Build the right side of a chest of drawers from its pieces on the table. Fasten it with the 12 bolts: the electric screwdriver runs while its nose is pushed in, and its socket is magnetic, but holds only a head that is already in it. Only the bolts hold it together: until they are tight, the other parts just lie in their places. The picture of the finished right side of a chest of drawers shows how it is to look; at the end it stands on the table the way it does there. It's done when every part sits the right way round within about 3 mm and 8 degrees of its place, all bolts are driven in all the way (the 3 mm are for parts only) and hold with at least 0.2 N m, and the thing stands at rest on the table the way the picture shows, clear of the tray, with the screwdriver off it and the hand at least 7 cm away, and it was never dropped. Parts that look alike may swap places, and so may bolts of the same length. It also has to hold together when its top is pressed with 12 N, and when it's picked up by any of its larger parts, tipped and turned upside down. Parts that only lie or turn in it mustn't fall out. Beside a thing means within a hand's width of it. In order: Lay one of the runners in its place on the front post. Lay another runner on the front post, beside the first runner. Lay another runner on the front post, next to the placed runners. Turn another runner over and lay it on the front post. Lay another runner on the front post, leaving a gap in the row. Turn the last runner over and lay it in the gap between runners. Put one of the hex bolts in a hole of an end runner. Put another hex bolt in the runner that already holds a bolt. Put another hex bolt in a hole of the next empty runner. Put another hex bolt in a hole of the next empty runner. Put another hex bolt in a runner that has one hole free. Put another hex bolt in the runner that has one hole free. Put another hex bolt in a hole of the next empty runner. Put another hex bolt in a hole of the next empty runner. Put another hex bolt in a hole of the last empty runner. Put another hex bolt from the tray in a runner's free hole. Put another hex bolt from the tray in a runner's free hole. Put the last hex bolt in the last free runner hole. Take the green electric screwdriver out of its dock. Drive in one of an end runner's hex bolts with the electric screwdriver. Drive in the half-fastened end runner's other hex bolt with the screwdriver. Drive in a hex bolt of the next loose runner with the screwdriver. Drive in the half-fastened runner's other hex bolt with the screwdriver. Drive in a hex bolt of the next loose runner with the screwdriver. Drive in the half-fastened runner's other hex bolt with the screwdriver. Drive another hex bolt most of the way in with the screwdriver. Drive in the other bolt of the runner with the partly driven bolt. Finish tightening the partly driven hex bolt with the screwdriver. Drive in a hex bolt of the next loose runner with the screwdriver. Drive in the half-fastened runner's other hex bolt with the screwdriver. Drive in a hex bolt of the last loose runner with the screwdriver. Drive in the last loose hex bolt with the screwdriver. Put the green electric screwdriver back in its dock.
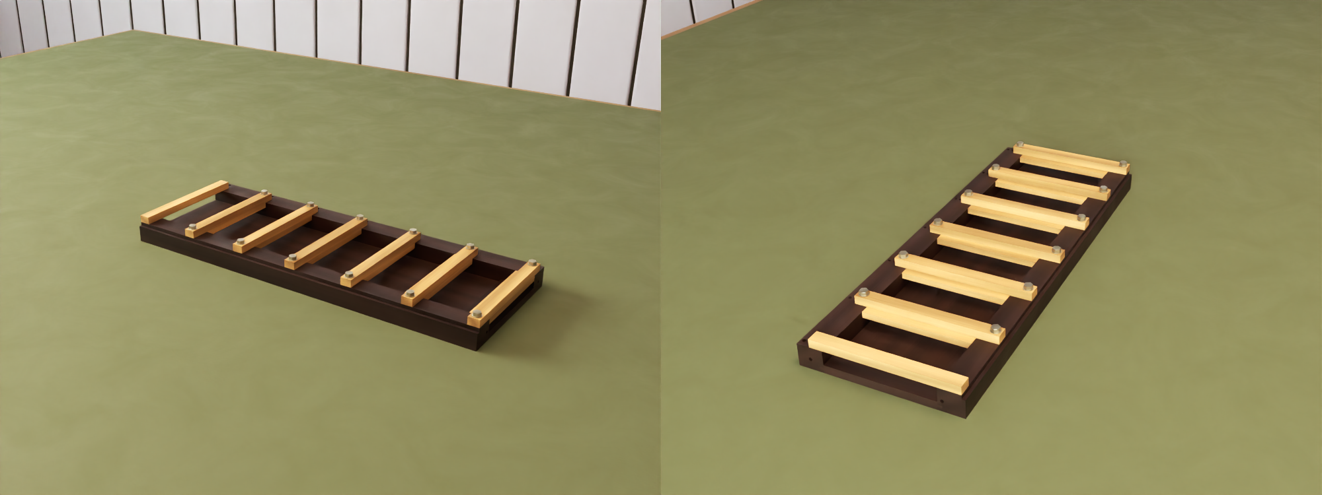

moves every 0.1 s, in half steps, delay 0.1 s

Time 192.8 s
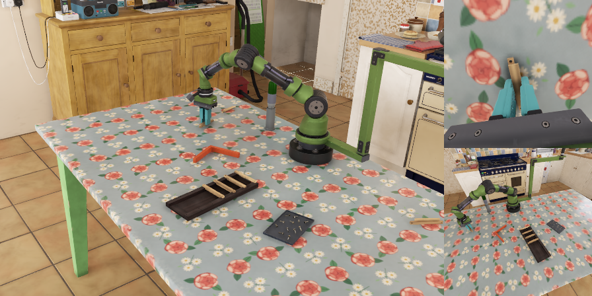C526 R482703730501600500419501558014e522612673

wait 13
R500502500500500500490
R501506502
R501508502500500500515
R500504500500500500513
hold
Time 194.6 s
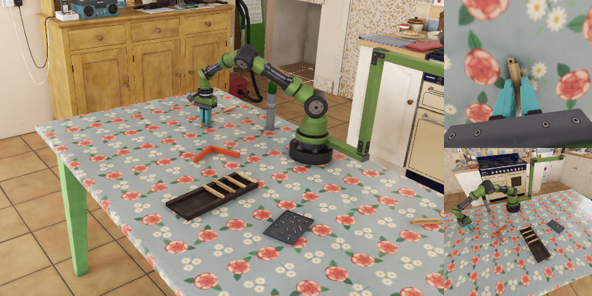C526 R482704731501600500419501558014e521612673

hold
hold
hold
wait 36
R497498497507500497500
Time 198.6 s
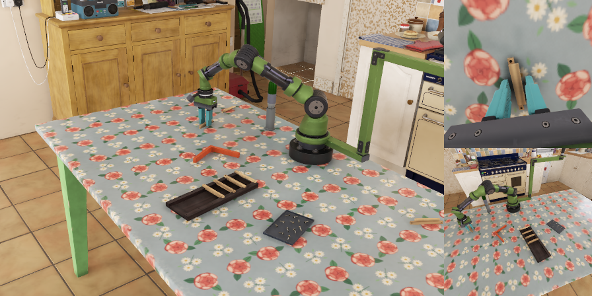C526 R482704731501600500419501558027e521612673

R494494492517500488500
R491494484528500479500
R487496479538500473500
R485498480537500474500
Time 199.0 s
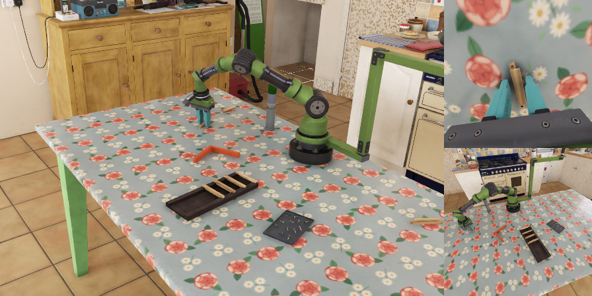C526 R481703728511598515419500558027e519614665

R487500484530500479497
R492500492519500488500
hold
R500500500
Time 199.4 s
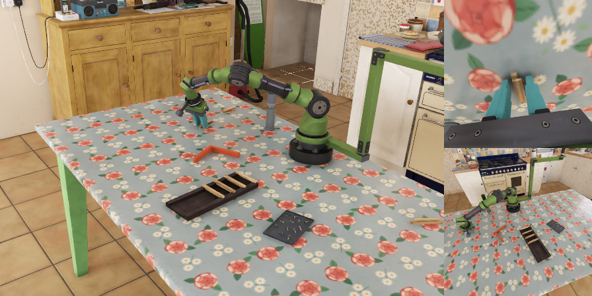C526 R479703726524591533419500558027e515622653

hold
hold
hold
R500500500500500500497
